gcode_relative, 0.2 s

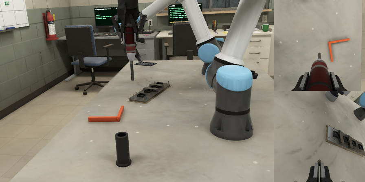R 526 -304 125, -54 53 -65, 18 83 53, 2. L 434 345 344, -1 0 -100, 100 -8 -1, 36. Camera 209 1367 463, 19 -93 -31, -98 -18 -5

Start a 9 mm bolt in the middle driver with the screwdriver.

T1 G91 G1 X-5.6 Y47.9 Z-0.3 A-1.0 B8.9 C-5.0 S0.9
T2 G91 G1 X3.5 Y-46.1 Z1.4 A0.1 B0.0 C-1.0 S26.7
